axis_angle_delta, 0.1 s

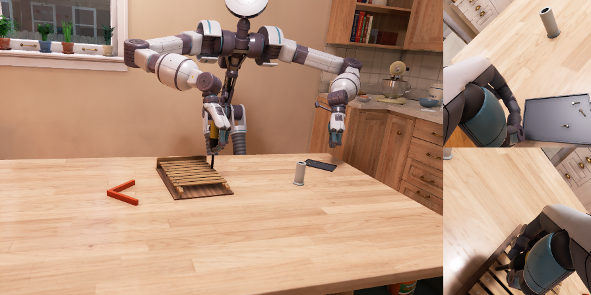R 752 -314 137, -13 -18 -98, 93 32 -18, 18, tips 22 39 152, 33 76 154, 9 80 153. L 667 305 95, 0 0 -100, -94 34 0, 0, tips 24 -50 133, 28 -64 135, 9 -55 88. Base. Camera 2050 -702 539, -91 30 -29, 29 96 8

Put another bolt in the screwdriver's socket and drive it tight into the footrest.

right position: 0.0 0.0 -0.4; rotation: 0.89 0.43 0.15 0.3; gripper: 0.4; thumb: 0.1 2.3 -0.8; index: -0.1 -0.7 -0.2; middle: -0.1 -1.3 -0.5
left position: 0.1 0.0 0.0; rotation: -0.01 -1.00 0.00 0.1; thumb: 0.0 -0.2 -0.1; index: 0.0 0.1 -0.1; middle: 0.0 0.0 0.0
